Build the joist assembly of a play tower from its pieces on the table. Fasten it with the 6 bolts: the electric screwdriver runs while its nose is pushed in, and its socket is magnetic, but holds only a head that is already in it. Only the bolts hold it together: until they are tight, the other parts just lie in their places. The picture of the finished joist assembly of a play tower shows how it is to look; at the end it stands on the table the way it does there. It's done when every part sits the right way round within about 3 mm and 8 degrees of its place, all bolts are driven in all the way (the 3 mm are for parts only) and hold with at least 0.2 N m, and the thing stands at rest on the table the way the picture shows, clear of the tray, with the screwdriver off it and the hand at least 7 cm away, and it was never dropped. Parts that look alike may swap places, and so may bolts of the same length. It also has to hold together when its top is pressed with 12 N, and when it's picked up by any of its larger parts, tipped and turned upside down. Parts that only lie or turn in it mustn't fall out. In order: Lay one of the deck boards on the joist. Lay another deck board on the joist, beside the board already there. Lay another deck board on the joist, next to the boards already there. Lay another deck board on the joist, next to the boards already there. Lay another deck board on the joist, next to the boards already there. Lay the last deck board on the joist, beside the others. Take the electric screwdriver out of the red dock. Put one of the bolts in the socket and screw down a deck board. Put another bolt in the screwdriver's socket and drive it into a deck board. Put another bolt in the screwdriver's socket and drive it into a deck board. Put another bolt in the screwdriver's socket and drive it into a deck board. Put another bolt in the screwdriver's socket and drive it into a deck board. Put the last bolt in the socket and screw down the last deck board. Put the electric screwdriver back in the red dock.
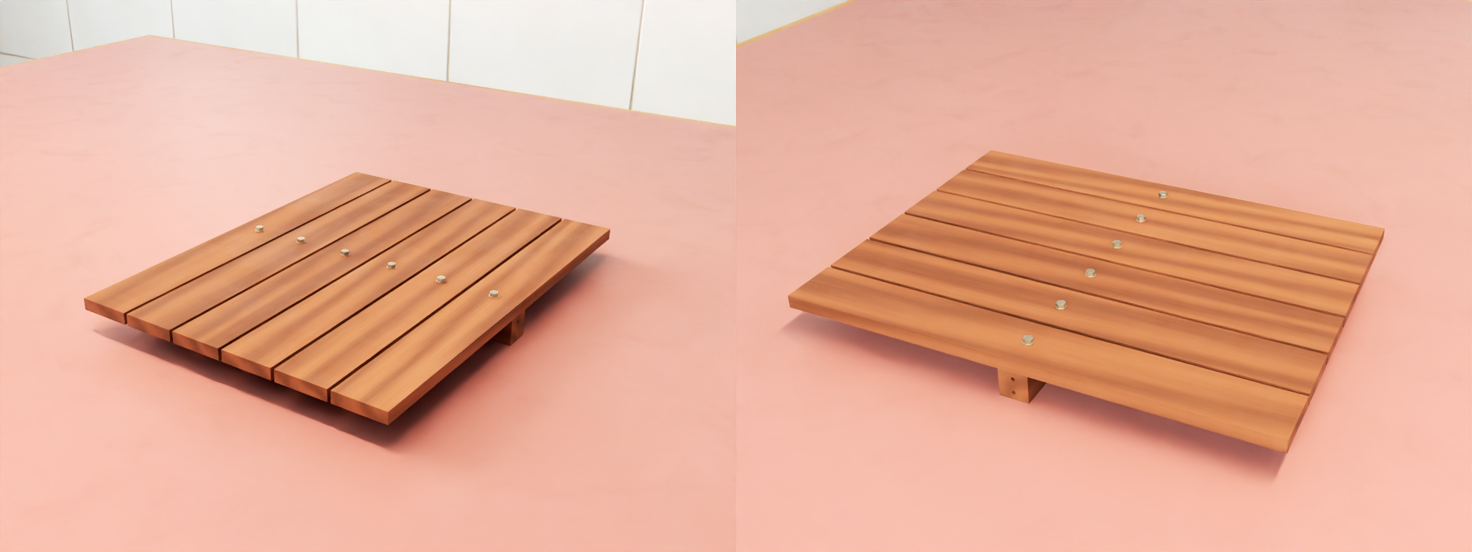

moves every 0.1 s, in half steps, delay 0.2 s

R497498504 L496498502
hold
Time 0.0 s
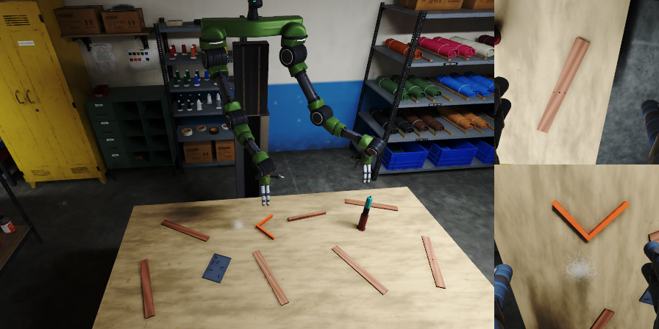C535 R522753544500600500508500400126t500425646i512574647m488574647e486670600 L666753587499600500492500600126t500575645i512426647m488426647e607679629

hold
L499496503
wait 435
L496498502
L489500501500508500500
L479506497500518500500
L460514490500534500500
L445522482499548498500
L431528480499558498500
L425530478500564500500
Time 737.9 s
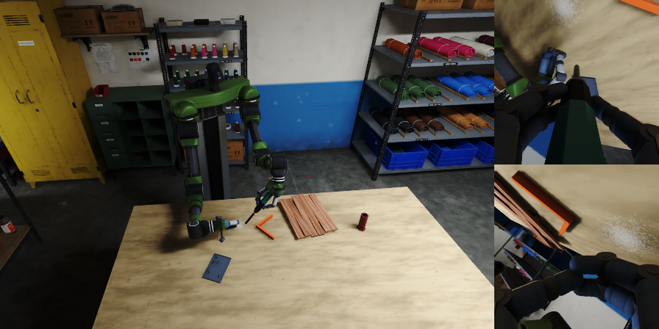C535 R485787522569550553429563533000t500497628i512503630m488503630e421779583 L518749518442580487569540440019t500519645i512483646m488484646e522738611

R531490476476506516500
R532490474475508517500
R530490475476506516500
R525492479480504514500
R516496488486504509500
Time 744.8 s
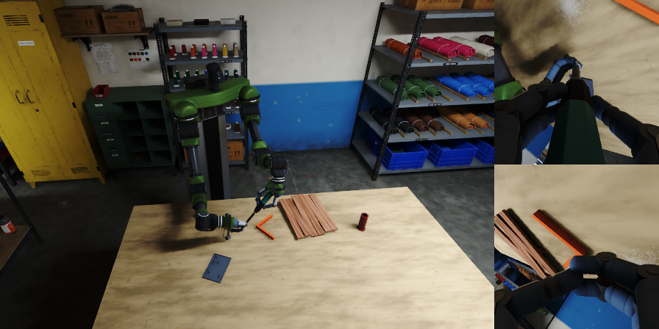C535 R493786513562570535421557523000t500497628i512503630m488503630e425777580 L518748519442580486575547453019t500519645i512483646m488484646e521736611

L501496506521470503500
L503496505514480502500
hold
L502496504503496501500
hold
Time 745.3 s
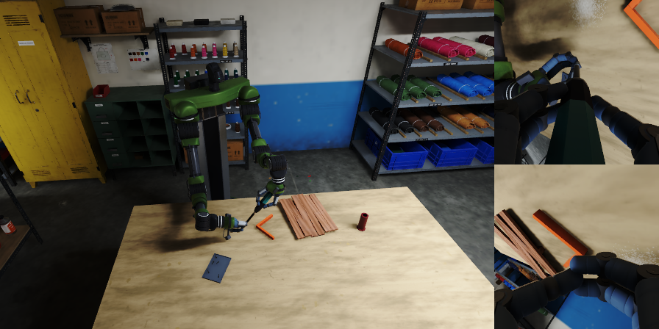C535 R493786513562570535422557523000t500497628i512503630m488503630e425777580 L518748519442580486581555479019t500519645i512483646m488484646e521730608

hold
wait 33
R503492501 Lt500476490
R505486502
R509482500
R509480500501500502500
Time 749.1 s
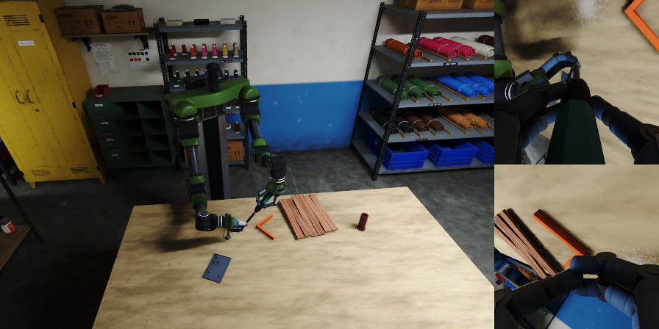C535 R494785513562570535421557523000t500497628i512503630m488503630e426776580 L518748519442580486581555480019t500519645i512483646m488484646e521729608

R509480500
R507484501
R506488504
R506490504
R506492504
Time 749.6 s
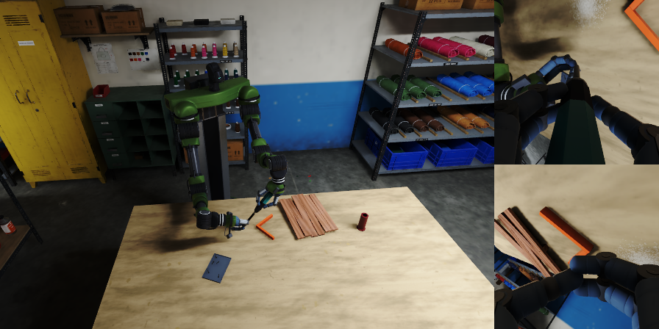C535 R495782513561571536421557524000t500497628i512503630m488503630e427775578 L518748519442580486581555480019t500519645i512483646m488484646e521729608

R509498505t500504498i500496498
R506498508
R499494512t500503498m500497498 Li500521491
R493490508i500497498
R490488498 L497498504
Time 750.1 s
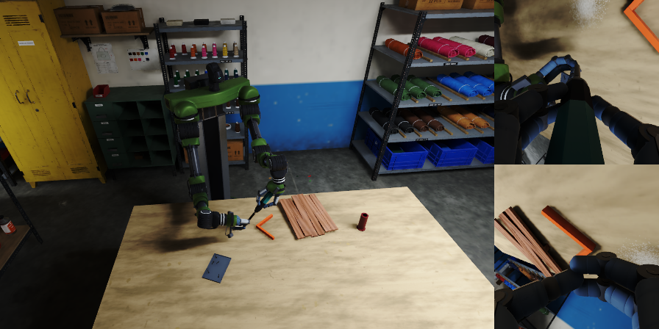C535 R496781513561571536421557524000t500497628i512503630m488503630e427775578 L519748519442581487581555480019t500519645i512483646m488484646e521729608

R498492492
R507498492498500501500i500496498
R511502499
R510502511
R501498515
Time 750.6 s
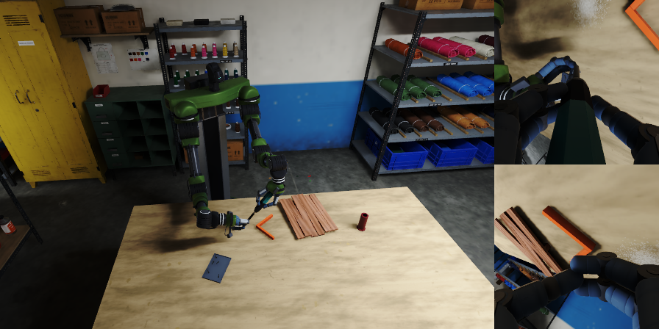C535 R496781512561571535421557524000t500497628i512503630m488503630e427775578 L518748519442580486581555480019t500519645i512483646m488484646e521729608

R493494512
R491492504497504499500m500496498
R496494495495510498500
R502498495489516496500
R509500500488518497500
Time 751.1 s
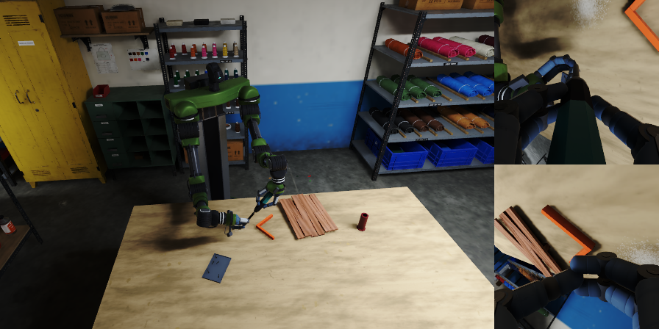C535 R496781513562571534421557524000t500497628i512503630m488503630e427776579 L518748519442580487581555480019t500519645i512483646m488484646e521729608

R506500508488516497500
R502498513
R497494508500498500500
R496492500511486504500
R499494494518476505500
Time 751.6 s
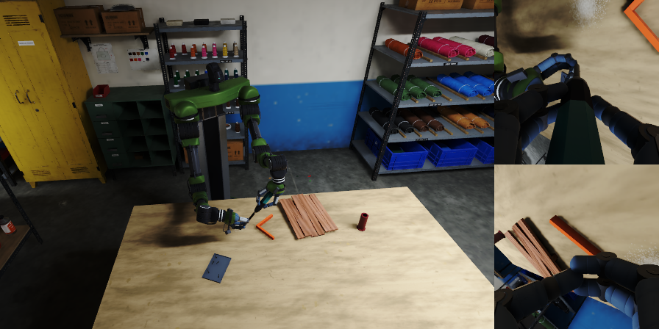C535 R496781513566572523425560527000t500497628i512503630m488503630e425780585 L518748519442581487581555480019t500519645i512483646m488484646e521729608

R504498494520470506500
R505500497520472504500
R506500504515476504500
R502498508 Lt500476489
R498494510
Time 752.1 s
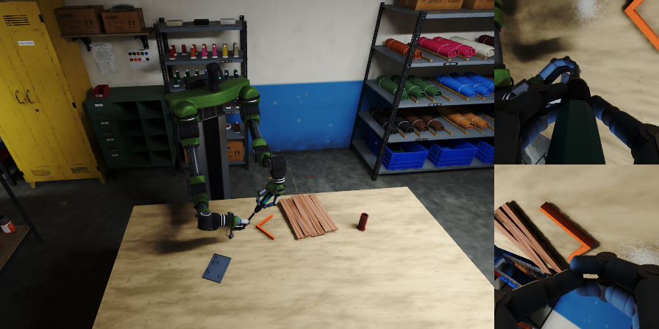C535 R496781512558570542419555521000t500497628i512503630m488503630e428773575 L518748519442580486581555480019t500519645i512483646m488484646e521729608

R496492506496506500500
R496492502490514498500
R500494500488518497500
R501494502489516496500
R502496504
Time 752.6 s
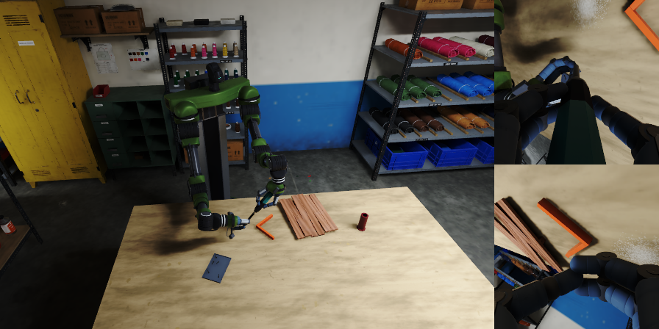C535 R496780513558570541419555521000t500497628i512503630m488503630e428772574 L518748519442580486581555480019t500519645i512483646m488484646e521729608

hold
R502496504498502501500
hold
hold
hold
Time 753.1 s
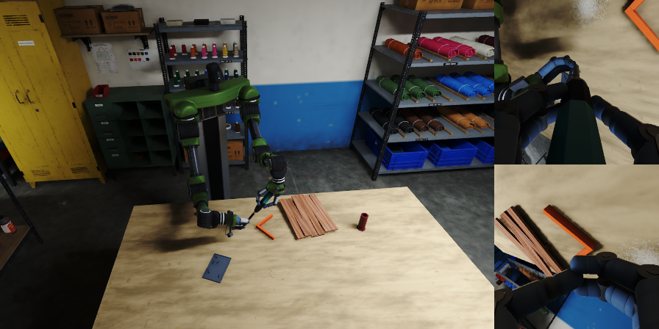C535 R496780513561571535421557524000t500497628i512503630m488503630e427775578 L518748519442580486581555480019t500519645i512483646m488484646e521729608

hold
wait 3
Ri500497498m500497498
R501498502t500502499i500498499m500498499
R499500503t500501500
R499502503m500499499
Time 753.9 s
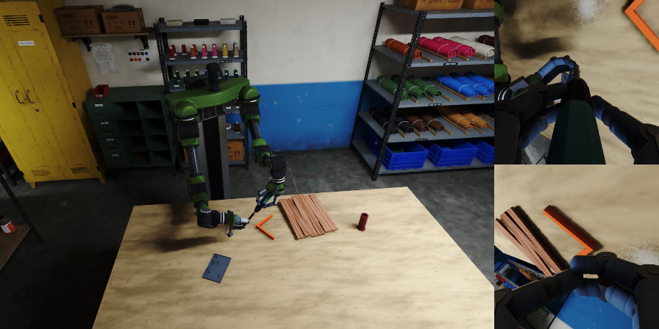C535 R496780513561571535421556524000t500497628i512503630m488503630e427775578 L518748519442580486581555480019t500519645i512483646m488484646e521729608

R499502503t500500501i500499499
R497504504
R495506503t500499500m500500499
R492510502
R489512501m500499499
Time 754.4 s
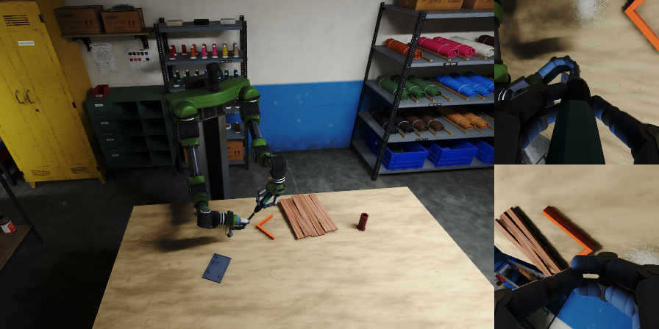C535 R496781513561571535421557524000t500497629i512504631m488504631e427775578 L518749519442580486581555480019t500519645i512483646m488484646e520729608

R487512502t500501499i500498499m500498499
R485510501
R478502500
R471490494t500501500
R464474489
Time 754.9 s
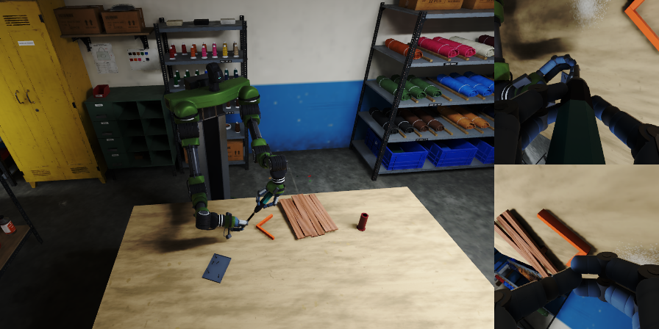C535 R494783513561571535421556524000t500496628i512504630m488503630e426776579 L518748519442580486581555480019t500519645i512483646m488484646e521729608

R461462483
R464462484
R472468489m500501500
R484480494m500501500
Rm500501500
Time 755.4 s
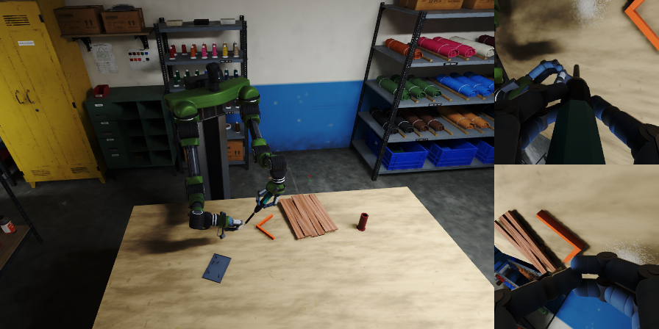C535 R486778509561571535421557524000t500496629i512504630m488503630e423774575 L518748519442580486581555480019t500519645i512483646m488484646e521729608

Rm500499500
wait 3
Ri500499500
hold
hold
Ri500499499m500501500
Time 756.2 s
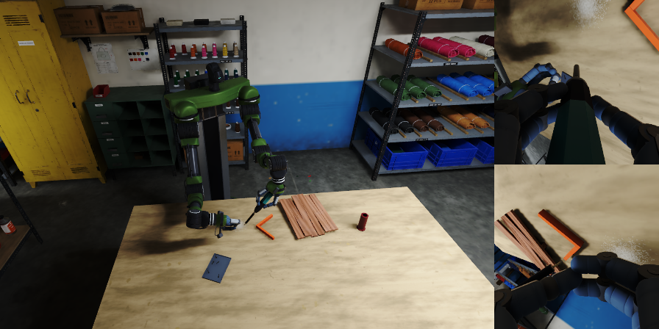C535 R484777508561571535421556524000t500496629i512504631m488503630e423773575 L518748519442580486581555480019t500519645i512483646m488484646e521729608

hold
Rm500501500
Rm500499500
hold
hold
Lm500518492
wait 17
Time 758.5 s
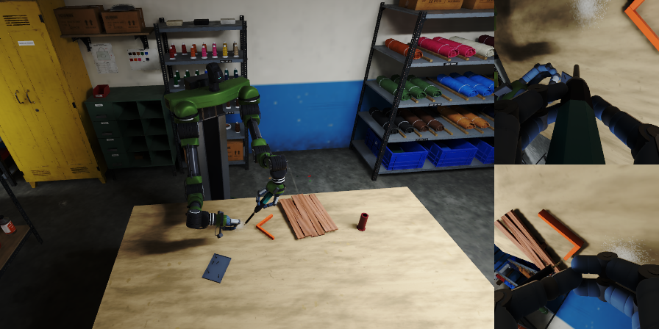C535 R484777508561571535421556524000t500496629i512504631m488503630e423773575 L518748519442580486581555480019t500519645i512483646m488484646e521729608

hold
hold
hold
hold
hold
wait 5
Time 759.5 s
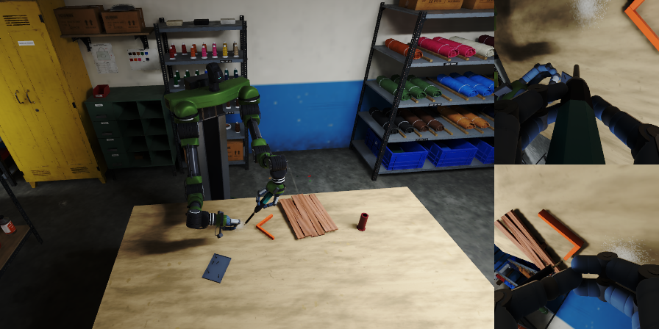C535 R484777508561571535421556524000t500496629i512504631m488503630e423773575 L518748519442580486581555480019t500519645i512483646m488484646e521729608

hold
hold
hold
hold
hold
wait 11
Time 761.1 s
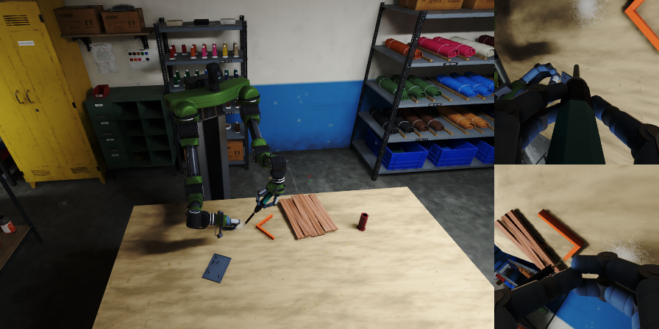C535 R484777508561571535421556524000t500496629i512504631m488503630e423773575 L518748519442580486581555480019t500519645i512483646m488484646e521729608

hold
hold
hold
hold
hold
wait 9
